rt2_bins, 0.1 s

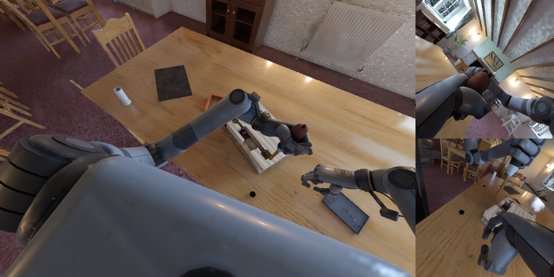R 326 -304 99, -22 5 -97, 32 95 -3, 3, tips 17 33 107, 25 60 109, 6 44 75, -13 40 67. L 305 -153 310, -91 -42 3, -42 91 -3, 0, tips 38 -57 105, 24 -36 71, 6 -35 70, -12 -31 66. Base. Head 21 62. Camera 110 23 648, 44 17 -88, 36 -93 0

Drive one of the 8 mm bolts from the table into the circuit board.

0 128 128 126 128 128 128 248 128 128 128 128 128 128 128 128 128 128 128 128 128 128 128 128 128 128 255 128 128 128 128 128 128 128 128 128 128 128 128 128 128 128 128 128
